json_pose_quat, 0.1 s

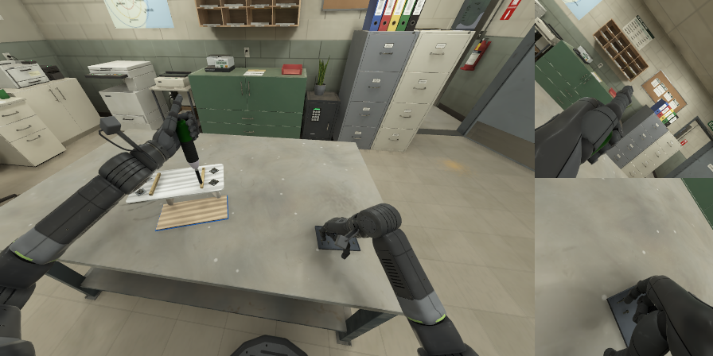R 434 -167 807, -15 -13 -98, 77 60 -20, 47, tips 15 5 123, 15 89 124, 6 43 74, -10 40 66, -22 40 59. L 549 246 1179, 54 -84 8, -83 -55 -14, 0, tips 65 -95 80, 22 -41 77, 5 -39 77, -11 -36 75, -29 -44 76. Base. Head 7 38. Camera 102 12 1376, 75 10 -65, 13 -99 -1
{"right": {"position": [0.434, -0.167, 0.807], "rotation": [0.042, -0.436, -0.895, 0.091], "gripper": 0.047, "thumb": [0.015, 0.005, 0.123], "index": [0.015, 0.089, 0.124], "middle": [0.006, 0.043, 0.074], "ring": [-0.010, 0.040, 0.066], "little": [-0.022, 0.040, 0.059]}, "left": {"position": [0.549, 0.246, 1.179], "rotation": [0.305, 0.572, -0.366, 0.668], "gripper": 0.000, "thumb": [0.065, -0.095, 0.080], "index": [0.022, -0.041, 0.077], "middle": [0.005, -0.039, 0.077], "ring": [-0.011, -0.036, 0.075], "little": [-0.029, -0.044, 0.076]}, "base": [0.000, 0.000, 0.000], "head": [0.129, 0.659]}

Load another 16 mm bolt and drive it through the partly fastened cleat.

{"right": {"position": [0.435, -0.167, 0.806], "rotation": [0.043, -0.436, -0.895, 0.091], "middle": [0.006, 0.043, 0.073], "little": [-0.022, 0.040, 0.060]}, "left": {"position": [0.551, 0.245, 1.174], "rotation": [0.307, 0.574, -0.363, 0.666], "gripper": 0.001, "thumb": [0.064, -0.096, 0.080], "index": [0.022, -0.042, 0.073], "middle": [0.005, -0.041, 0.071], "ring": [-0.011, -0.036, 0.071], "little": [-0.029, -0.043, 0.074]}}
